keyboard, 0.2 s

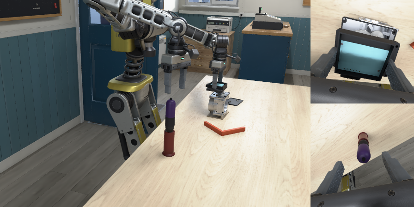R 79 313 1084, 0 100 0, -64 0 -77, 72. L 321 421 1546, -1 100 0, -44 0 -90, 87. Base. Camera 1338, 1 33 95, 100 -3 0

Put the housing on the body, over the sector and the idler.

R> f5 z2 L> x10
